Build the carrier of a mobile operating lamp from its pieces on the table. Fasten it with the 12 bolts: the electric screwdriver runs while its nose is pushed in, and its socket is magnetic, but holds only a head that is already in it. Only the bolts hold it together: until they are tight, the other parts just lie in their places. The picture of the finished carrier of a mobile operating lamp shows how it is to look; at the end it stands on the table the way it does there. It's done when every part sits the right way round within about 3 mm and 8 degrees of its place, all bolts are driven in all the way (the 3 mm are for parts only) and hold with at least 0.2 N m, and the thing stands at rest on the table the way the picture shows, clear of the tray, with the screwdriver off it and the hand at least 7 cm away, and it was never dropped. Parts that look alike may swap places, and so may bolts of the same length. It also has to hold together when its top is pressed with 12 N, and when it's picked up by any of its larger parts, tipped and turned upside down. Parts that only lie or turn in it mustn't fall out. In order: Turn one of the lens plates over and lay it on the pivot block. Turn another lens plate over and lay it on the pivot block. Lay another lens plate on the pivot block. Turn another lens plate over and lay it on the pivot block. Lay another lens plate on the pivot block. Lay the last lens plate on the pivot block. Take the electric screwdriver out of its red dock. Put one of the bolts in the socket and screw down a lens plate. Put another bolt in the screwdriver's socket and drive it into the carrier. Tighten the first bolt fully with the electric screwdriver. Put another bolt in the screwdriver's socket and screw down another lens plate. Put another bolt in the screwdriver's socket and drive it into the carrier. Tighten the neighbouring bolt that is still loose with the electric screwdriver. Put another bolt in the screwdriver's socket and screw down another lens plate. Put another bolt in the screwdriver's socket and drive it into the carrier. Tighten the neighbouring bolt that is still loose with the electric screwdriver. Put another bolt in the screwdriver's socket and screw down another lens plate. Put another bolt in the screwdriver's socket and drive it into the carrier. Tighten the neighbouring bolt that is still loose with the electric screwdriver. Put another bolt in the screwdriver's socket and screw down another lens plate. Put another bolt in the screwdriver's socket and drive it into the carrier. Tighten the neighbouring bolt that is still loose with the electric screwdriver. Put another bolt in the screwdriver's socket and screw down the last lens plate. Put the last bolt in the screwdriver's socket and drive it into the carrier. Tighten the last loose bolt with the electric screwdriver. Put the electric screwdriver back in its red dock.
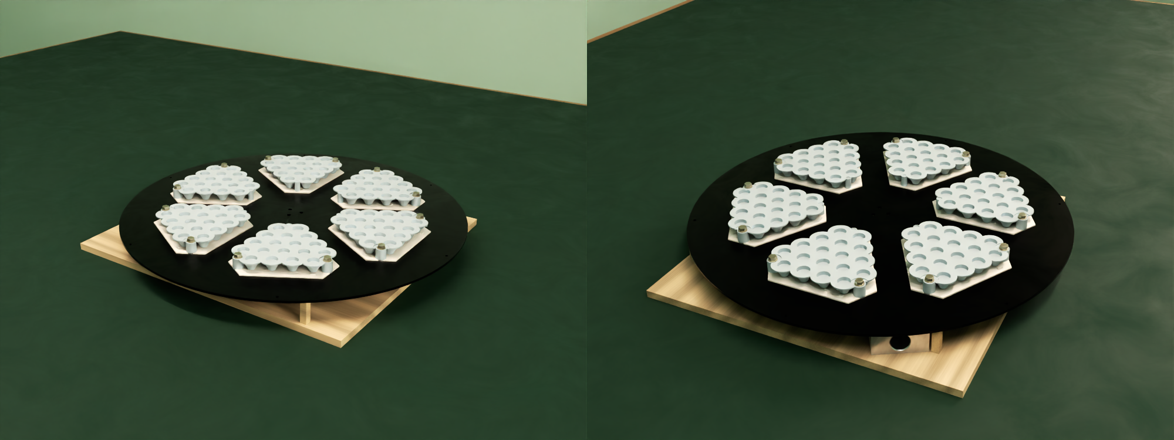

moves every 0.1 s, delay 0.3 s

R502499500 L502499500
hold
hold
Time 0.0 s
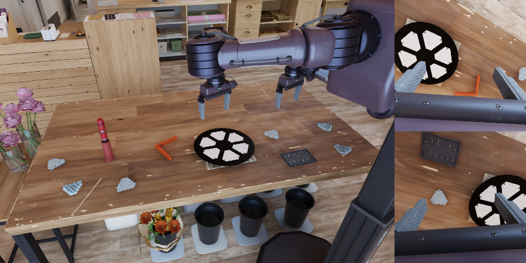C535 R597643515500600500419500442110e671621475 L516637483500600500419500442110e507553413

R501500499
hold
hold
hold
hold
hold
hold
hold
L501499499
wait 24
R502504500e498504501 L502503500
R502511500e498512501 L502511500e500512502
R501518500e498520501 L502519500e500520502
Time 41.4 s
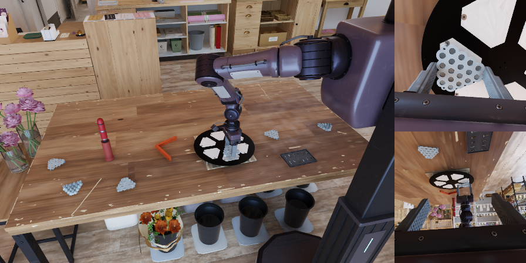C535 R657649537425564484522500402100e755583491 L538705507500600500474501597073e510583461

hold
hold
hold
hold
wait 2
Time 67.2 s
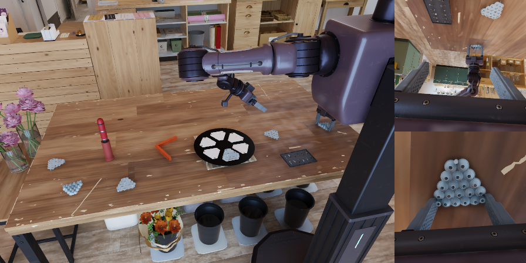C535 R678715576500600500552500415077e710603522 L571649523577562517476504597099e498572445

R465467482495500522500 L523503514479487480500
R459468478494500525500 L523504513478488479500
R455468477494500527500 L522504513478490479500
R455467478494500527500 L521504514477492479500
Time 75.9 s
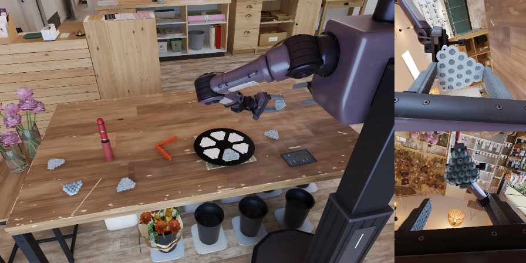C535 R620647544402505479522530407095e730610500 L597659540596518522476592530074e510600462

R540501493495504473500 L474529489496502526500
R538500495495505474500 L473527488496502526500
R532500497496504479500 L472526487496502526500
R523500497498503485500 L472524487496502525500
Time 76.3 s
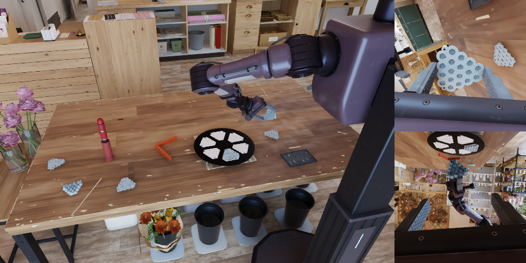C535 R637648543408535481526515405100e743596496 L587671536585550519447580526074e506590462

R513500497499502491500 L472524488496502525500
L472524488496502526500
L472524487495502526500e507498519
R500499499500500500500 L471524488495502525500
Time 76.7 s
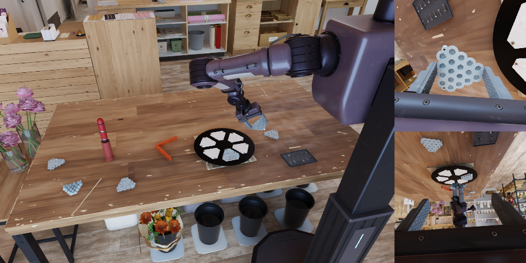C535 R651649541423562484522502402100e749585494 L574683530559580513420555524074e505586464

L472523490495502524500
L474522490496502522500
L482520492497502516500
L492518495498501507500
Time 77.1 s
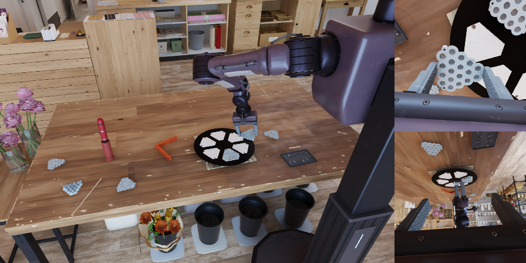C535 R652649541425564484521500402100e749584493 L561694525524597505406522525074e508586471

L498513497499500502500
hold
hold
hold
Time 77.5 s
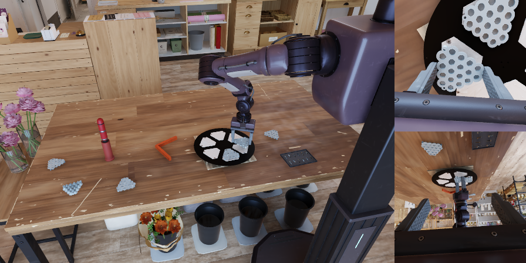C535 R652648541425564484521500402100e749584493 L553703523501600500404501527074e513589477

hold
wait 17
L499501499
L498506498
L498509498500501501500
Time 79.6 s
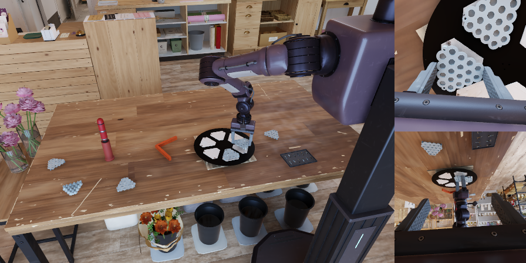C535 R652648541425564484521500402100e749584493 L553704522500600500404501527074e513590478

L499509498
L500507498
L499504498
L499502498
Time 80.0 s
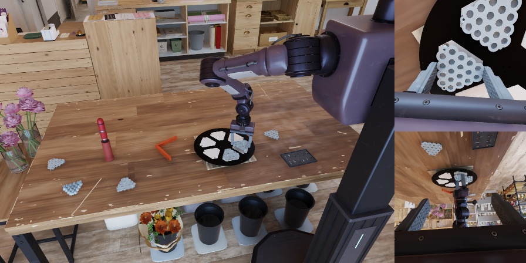C535 R652648541425564484521500402100e749584493 L553707522500600500404500527074e514591478

L499502499
L499501499500500500514
L500500499500500500513
hold
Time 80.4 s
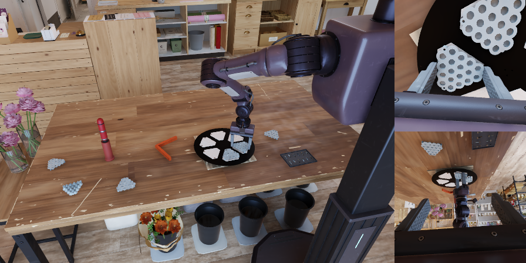C535 R652648541425564484521500402100e749584493 L552709522500600500404500527074e515592478

hold
hold
hold
hold
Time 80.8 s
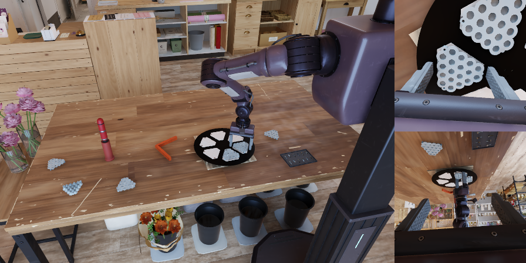C535 R652649541425564484521500402100e749584493 L552710522500600500404500527087e515593478

R500500498
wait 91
L499495499
L498485499500501500500e496490501
L493477496500506500517
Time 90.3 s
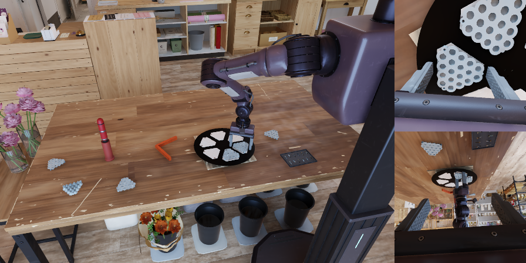C535 R652649541425564484521500402100e749584493 L552710522500600500404500527087e515593478

L482475491500514500500
L469479486500522500500
L458487483500529500500
L453492480500533500500
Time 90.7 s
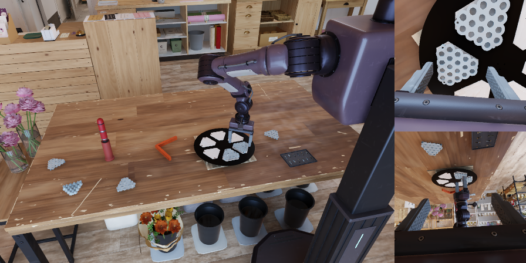C535 R652649541425564484521500402100e749584493 L550702521500600500406500534087e512588477

L453493479500535500500e486481474
L456494479500534500500
L459496480500531500500
L467502484500525500500
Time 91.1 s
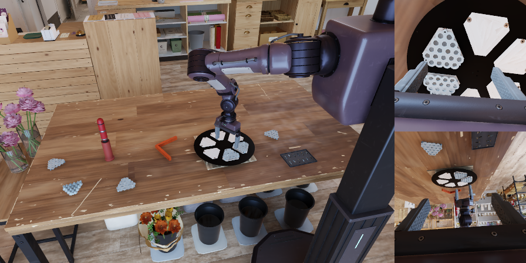C535 R652649541425564484521500402100e749584493 L531697513500600500431500572104e504580465

L481510492500514500500
L492513497499506500500
hold
hold
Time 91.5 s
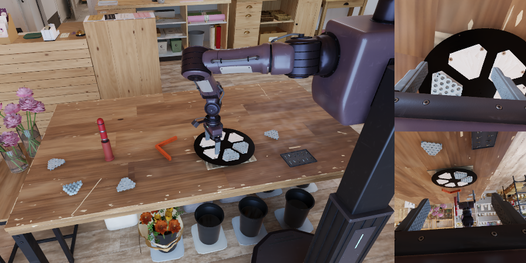C535 R652649541425564484521501402100e749584493 L515697506500600500467500594104e500574455

L501499498
hold
hold
hold
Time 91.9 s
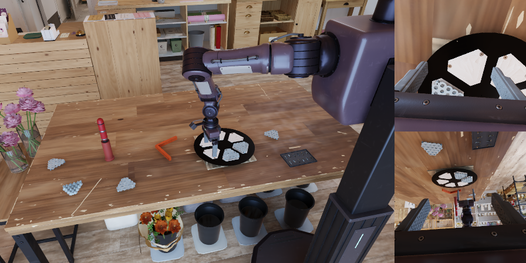C535 R652649541425564484521500402100e749584493 L514700506500600499469501595104e500576456

hold
B500501500
B499506500
B497513500
L499500498501500500500 B496522500
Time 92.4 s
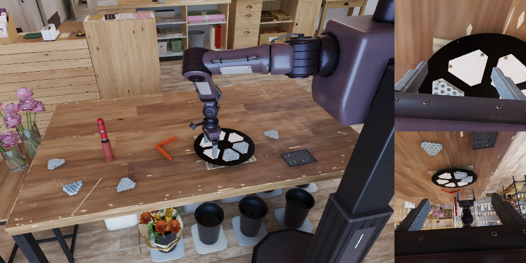C535 R652649541425564484521500402100e749584493 L514700506500600499469501595104e500576456

B494530501
B492537501
B491544500
B491549500
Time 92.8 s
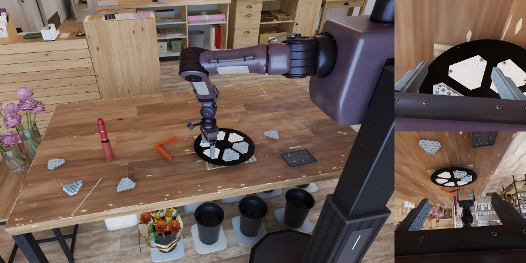C535 R648649539425564484521500402100e744584491 L510699504499600500469500595104e495576454

B490553501
B489557501
B488560500
B488561500
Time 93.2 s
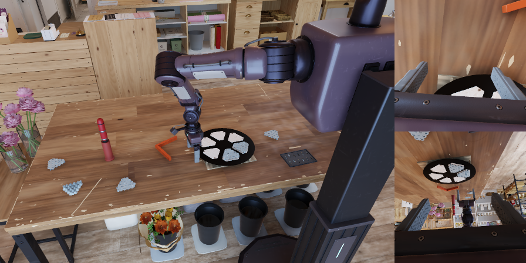C535 R629649531425564484521501402100e726584484 L491700495500600500469500595104e477576446

B488561501
B488560501
B488558501
L501499500 B489555500
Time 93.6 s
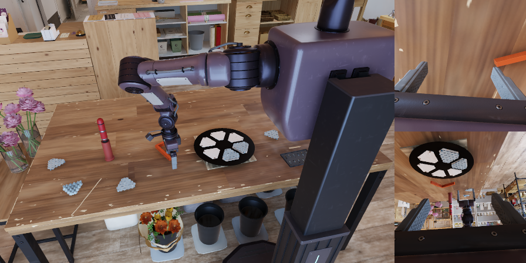C535 R604649520425564484522500402100e701584473 L466700484500600500469500595104e452576435

B490551500
B491546501
B492540501
B494532500
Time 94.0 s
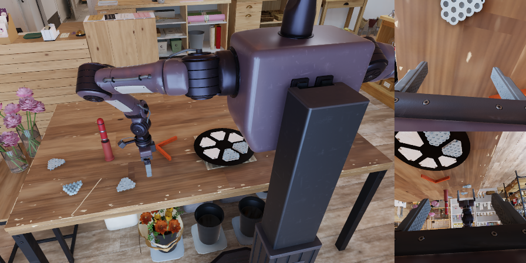C535 R579649509425564484522500402100e676584462 L441700473500600500469500595104e428576424

B495525500
B496517500
B498509500
hold
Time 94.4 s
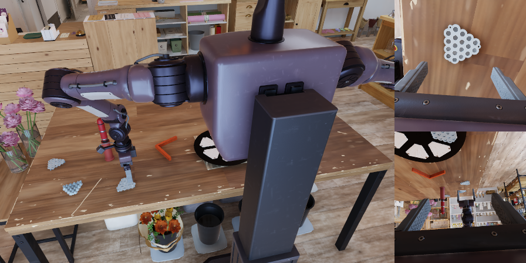C535 R561648502425564484522501402100e659584455 L424700466500600500469500595104e411576416

hold
hold
hold
hold
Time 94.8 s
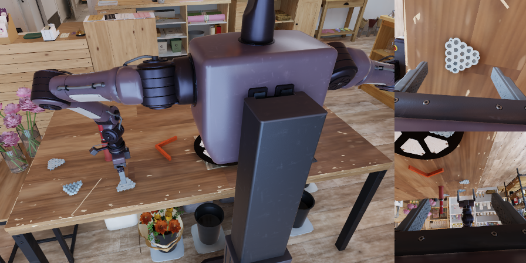C535 R557649500425564484522500402100e655584453 L419700464500600500469500595104e406576414

hold
hold
hold
hold
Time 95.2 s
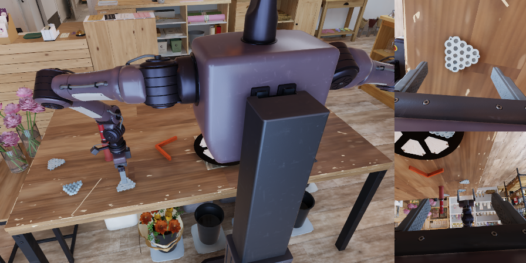C535 R558649500425564483522500402100e655584453 L420700464500600500469500595104e406576414

hold
hold
hold
hold
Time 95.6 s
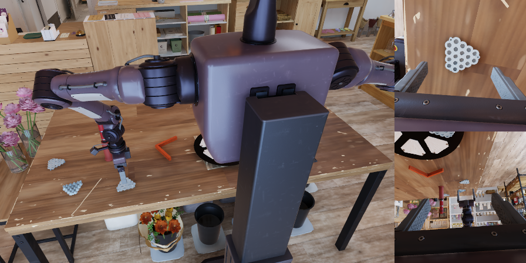C535 R558649500425564483522500402100e655584453 L420700464500600500469500595104e406576414

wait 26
L500502499500500500488
L500510500500499500500
L500518501
L500523503500499500500
L499524502500498500500
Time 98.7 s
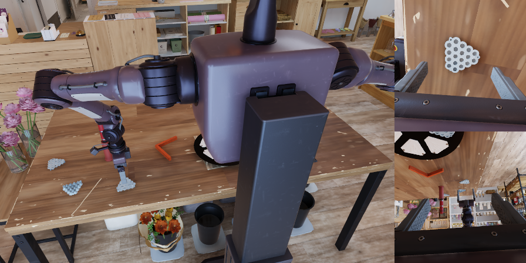C535 R558649500425564483522500402100e655584453 L420700464500600500469500595104e406576414

L499519501
L500514500
L500511499
L500508499
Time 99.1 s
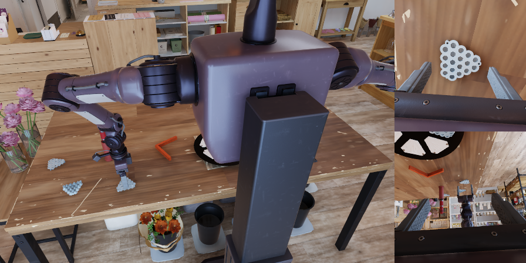C535 R558649500425564484522500402100e655584453 L419710465500600499467501594092e409581420

L500504499
L501502499
L501502499
L500501500
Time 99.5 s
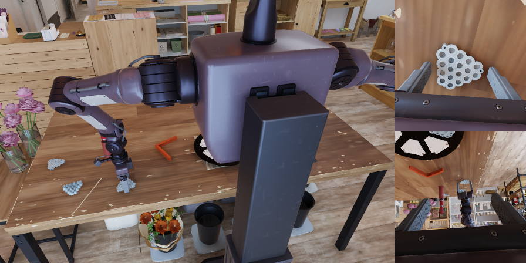C535 R558649500425564484522500402100e655584453 L419716465500600499466501594092e411585422

L500500500
hold
L500499499500499500460
L500499499500499500460
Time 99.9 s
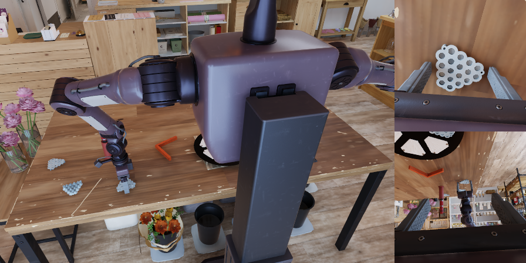C535 R558649500425564483522500402100e655584453 L419717465500600500466500594092e411586423

L500499499500500500460
hold
L500500499500500500460
L500500499500500500490
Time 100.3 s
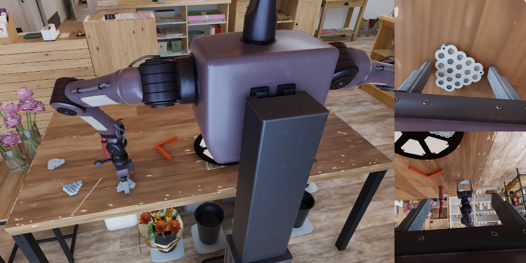C535 R558649500425564483522500402100e655584453 L419717465500600499465501594092e411586423

L501500499500500500490
L501500499501500500490
hold
L501500499500500500500
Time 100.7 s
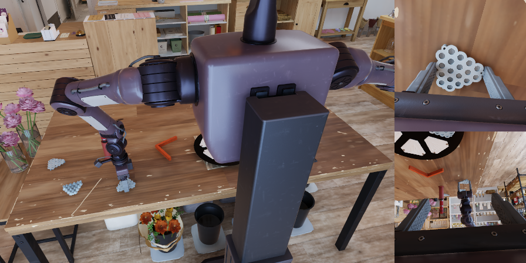C535 R558649500425564483522500402100e655584453 L419717465500600499466501594076e411586423

hold
hold
hold
hold
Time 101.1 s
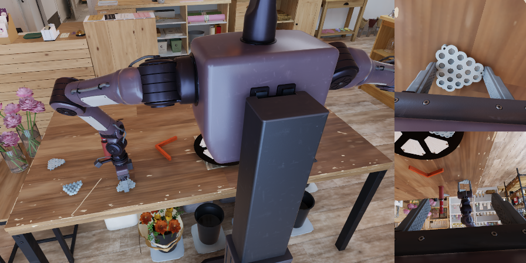C535 R558649500425564483522500402100e655584453 L419717465500600500466500594076e411586423

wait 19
L501493499
L501482499
L506473502500498500500
L516471504500496500500e496486497
L527478511500493500500
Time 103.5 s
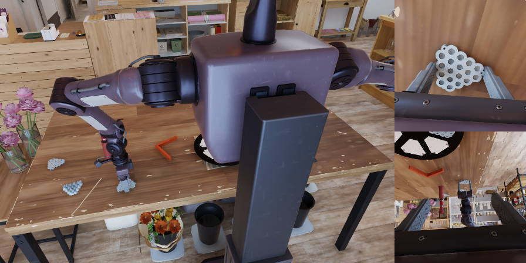C535 R558649500425564483522500402100e655584453 L419716465500600499466501594076e411585422

L536489519500489500500
L542496524499488500500
L545497524499488500500e515510531
L547498522500487500500
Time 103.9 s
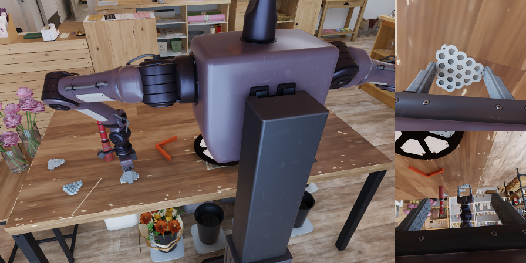C535 R558648500425564484522501402100e655584453 L426705468500600500460500591076e409580420

L546498521500487500500
L546498520500487499500
L546499521500487500500e524512529
L546498521500487500500
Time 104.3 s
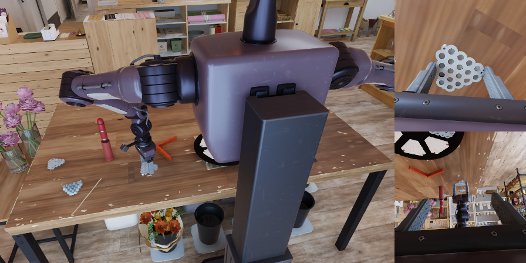C535 R558649500425564483522500402100e655584453 L446703479500600499443501582076e415584432

L547497522500487500500
L547497521500487500500
L546497520501487500500e535510525
L545497521501487500500
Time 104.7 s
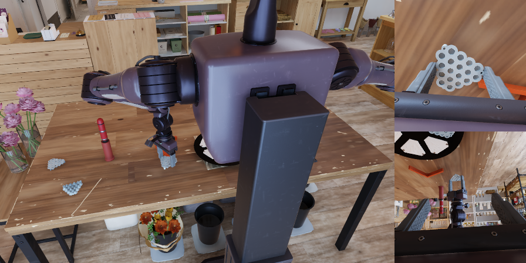C535 R558649500425564483522500402100e655584453 L466703489501600499427501569076e425590444

L544497521500488499500
L544498520500488499500
L544497520500487500500
L542498519500487500500
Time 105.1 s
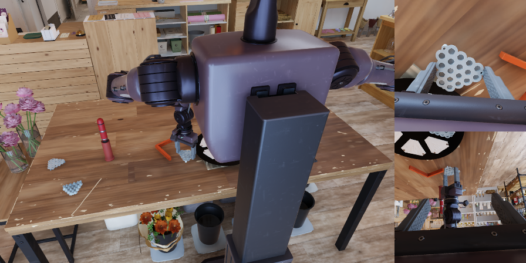C535 R558649500425564483522500402100e655584453 L488702499500600500415500552076e440595455

L539500518500488500500
L528505513501492500500
L514512506501496500500
L503511501
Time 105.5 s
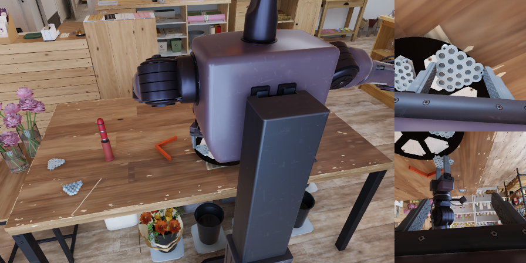C535 R558649500425564483522500402100e655584453 L505701507501600499407501537076e459599462

L499504499
hold
hold
hold
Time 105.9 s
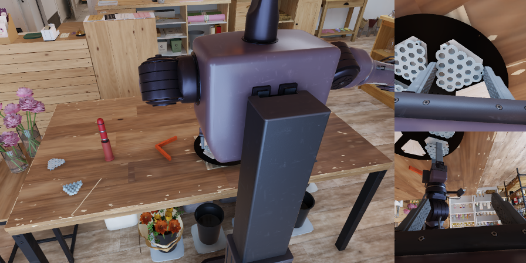C535 R558649500425564483522500402100e655584453 L516705512501600499404501526076e471602463

hold
hold
hold
hold
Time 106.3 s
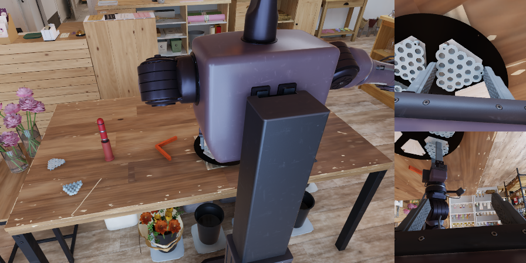C535 R558649500425564483522500402100e655584453 L516706512501600499404501526076e471602463

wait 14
L499502499
L499506499
L499507498
L500506498
L499504499
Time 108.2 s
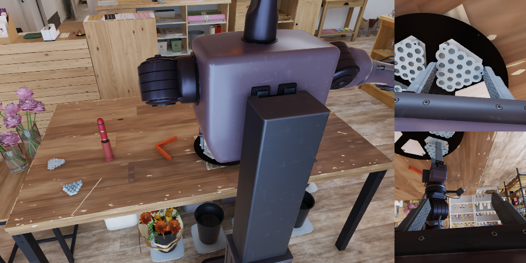C535 R558649500425564483522500402100e655584453 L516706512501600499404501527076e471602463

L499502499
L499501499
L499501499500499500514
L499500499500499500511
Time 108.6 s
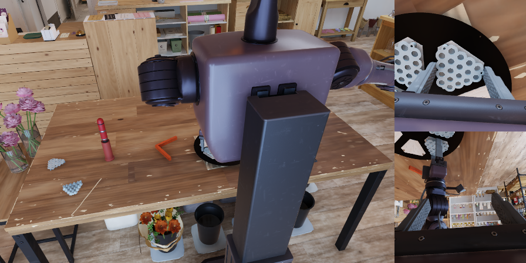C535 R558649500425564483522500402100e655584453 L516709512501600499404501527076e474603463

hold
hold
hold
hold
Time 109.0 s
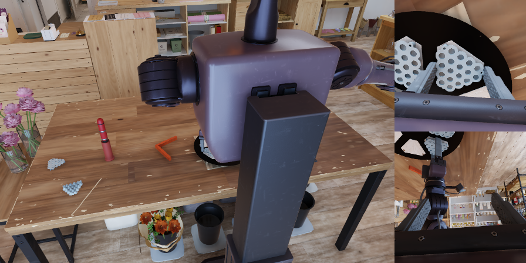C535 R558649500425564483522500402100e655584453 L516710513501600499403501526076e474603463

hold
hold
hold
hold
hold
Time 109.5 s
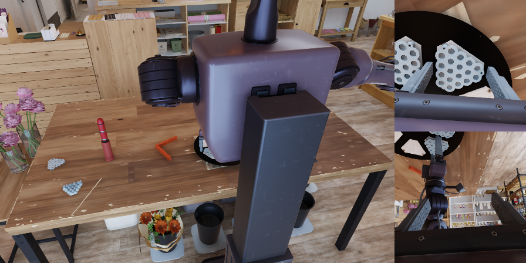C535 R558649500425564483522500402100e655584453 L516710513501600499403501526087e474603463

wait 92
L499493497e496495503
L498483496501501500500
L491478490500503500500
L483479483500506499517
L473487476500509500500
